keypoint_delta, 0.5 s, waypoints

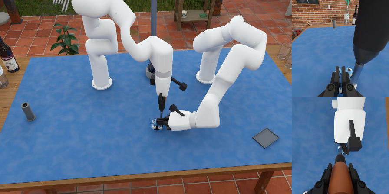R 81 841 834, 3 100 -2, -22 -1 -98, 37. L 81 986 803, -93 31 21, 22 0 98, 5. Camera 1045, 0 71 70, 100 0 0

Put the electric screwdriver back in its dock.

R500498500496500491500500509 L500502500501502504499502495
